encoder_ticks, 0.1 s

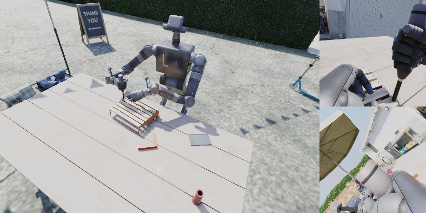R joints 6 44 2 100 141 -68 5, 375 -220 244, -39 92 9, 92 37 14, 0, tips 35 63 103, 20 36 70, 5 34 70, -9 30 66, -21 29 65. L joints 34 3 -52 103 28 -55 53, 406 -199 129, -15 -70 -69, -92 36 -16, 4, tips 17 -33 106, 18 -61 108, 6 -43 74, -10 -40 66, -21 -39 60. Torso joints 269. Base. Camera 1292 431 948, -70 -29 -65, -42 90 5
2113,2550,2070,3190,3647,1269,2104,0,35,63,103,20,36,70,5,34,70,-9,30,66,-21,29,65,2437,2081,1456,3218,2371,1425,2649,4,17,-33,106,18,-61,108,6,-43,74,-10,-40,66,-21,-39,60,269,0,0,2048

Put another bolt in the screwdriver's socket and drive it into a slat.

2110,2547,2069,3185,3648,1268,2103,0,34,66,101,22,46,56,5,43,58,-11,43,52,-22,39,47,2438,2081,1456,3217,2371,1425,2649,4,17,-33,106,18,-61,108,7,-43,74,-10,-40,66,-21,-39,60,269,0,0,2048
